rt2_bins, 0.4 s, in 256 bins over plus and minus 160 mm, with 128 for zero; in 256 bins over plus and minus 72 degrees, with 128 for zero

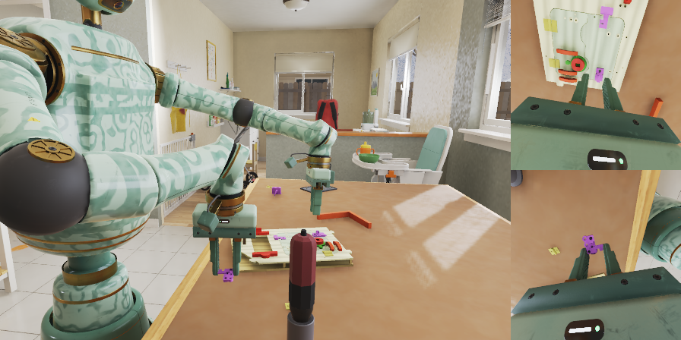R 391 -149 102, -3 8 -100, -99 -14 2, 27. L 567 213 107, -3 -9 -100, -16 98 -9, 26. Base. Camera 529 -715 410, -14 97 -20, 99 14 0

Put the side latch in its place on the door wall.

0 139 166 157 169 142 107 212 99 108 145 86 126 96 183 128 128 128
